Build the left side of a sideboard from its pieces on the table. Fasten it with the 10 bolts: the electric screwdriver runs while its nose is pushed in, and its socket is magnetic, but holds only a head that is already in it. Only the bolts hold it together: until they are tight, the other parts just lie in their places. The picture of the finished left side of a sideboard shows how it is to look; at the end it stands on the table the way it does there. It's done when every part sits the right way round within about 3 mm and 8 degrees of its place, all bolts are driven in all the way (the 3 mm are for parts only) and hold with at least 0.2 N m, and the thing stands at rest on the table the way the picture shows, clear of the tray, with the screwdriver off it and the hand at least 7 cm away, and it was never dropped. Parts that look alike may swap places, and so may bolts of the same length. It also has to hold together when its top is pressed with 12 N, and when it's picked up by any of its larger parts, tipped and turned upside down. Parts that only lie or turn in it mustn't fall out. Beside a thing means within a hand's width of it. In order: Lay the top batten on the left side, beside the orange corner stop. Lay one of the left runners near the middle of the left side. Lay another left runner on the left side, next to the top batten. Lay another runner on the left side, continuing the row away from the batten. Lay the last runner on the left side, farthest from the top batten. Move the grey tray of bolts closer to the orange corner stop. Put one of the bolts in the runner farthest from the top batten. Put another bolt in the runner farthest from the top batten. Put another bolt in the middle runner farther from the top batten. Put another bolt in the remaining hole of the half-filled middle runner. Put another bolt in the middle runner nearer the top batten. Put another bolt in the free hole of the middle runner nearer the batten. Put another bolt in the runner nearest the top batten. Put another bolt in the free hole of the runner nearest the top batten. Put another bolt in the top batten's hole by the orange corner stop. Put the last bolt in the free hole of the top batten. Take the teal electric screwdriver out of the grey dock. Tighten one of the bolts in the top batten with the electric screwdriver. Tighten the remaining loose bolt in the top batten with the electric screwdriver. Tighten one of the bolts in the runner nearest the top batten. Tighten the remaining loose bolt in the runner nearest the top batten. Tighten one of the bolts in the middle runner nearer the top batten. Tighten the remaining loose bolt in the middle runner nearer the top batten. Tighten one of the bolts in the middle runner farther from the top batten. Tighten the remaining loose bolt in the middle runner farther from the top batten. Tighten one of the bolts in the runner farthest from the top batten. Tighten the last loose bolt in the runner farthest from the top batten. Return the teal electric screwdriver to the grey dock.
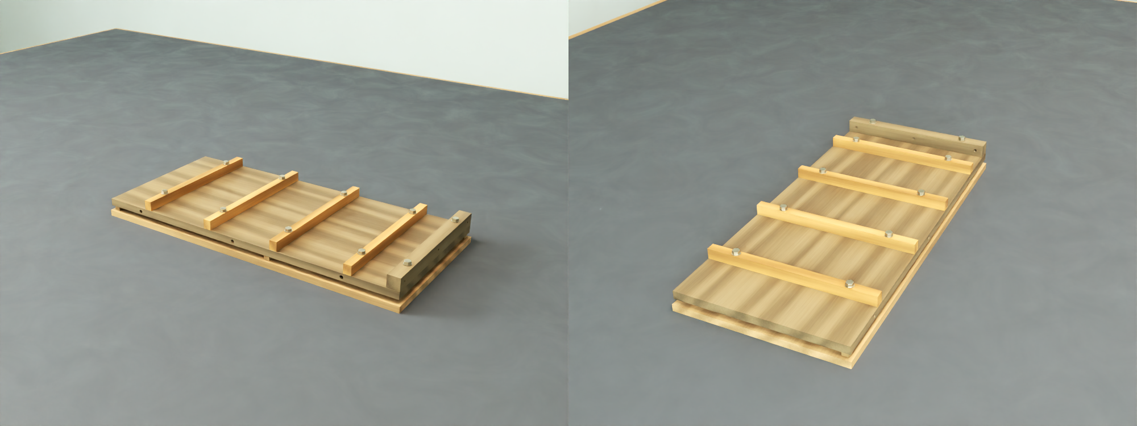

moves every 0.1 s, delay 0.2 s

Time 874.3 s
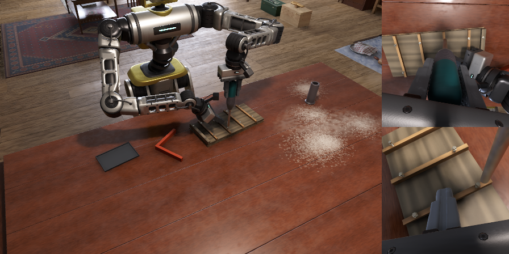C540 R532712509568570522530500405000e423671486 L537668496500600500403500475034e580628552

hold
hold
hold
hold
hold
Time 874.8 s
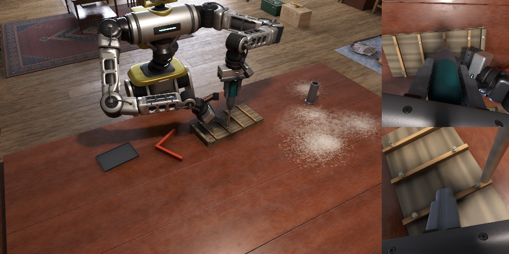C540 R532712509568570522530500405000e423671486 L537668496500600500403500475034e580628552

hold
hold
hold
hold
hold
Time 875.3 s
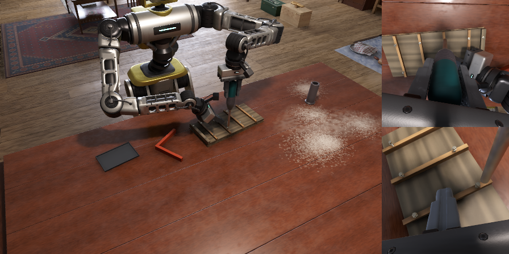C540 R532712509568570522530500405000e423671486 L537668496500600500403500475034e580628552

hold
hold
hold
hold
hold
